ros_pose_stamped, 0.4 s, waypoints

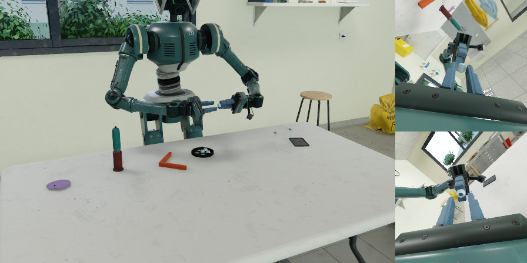R 390 59 992, 0 100 0, 84 0 -54, 28. L 391 104 994, 0 -100 1, 55 0 84, 21. Base. Camera 1935 -759 1491, -85 40 -34, 43 90 1
right_pose: {position: {x: 0.3900, y: 0.0586, z: 0.9920}, orientation: {x: -0.621, y: -0.338, z: -0.337, w: 0.621}}
right_gripper: {position: 0.0284}
left_pose: {position: {x: 0.3906, y: 0.1042, z: 0.9937}, orientation: {x: 0.676, y: 0.201, z: -0.202, w: 0.680}}
left_gripper: {position: 0.0211}
base: {forward: 0.0000, left: 0.0000, turn_left: 0.000}

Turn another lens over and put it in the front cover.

right_pose: {position: {x: 0.3897, y: 0.0659, z: 0.9930}, orientation: {x: -0.622, y: -0.338, z: -0.337, w: 0.621}}
left_pose: {position: {x: 0.3905, y: 0.1043, z: 0.9936}, orientation: {x: 0.676, y: 0.201, z: -0.202, w: 0.679}}
left_gripper: {position: 0.0170}
base: {forward: -0.0001, left: -0.0001, turn_left: 0.000}
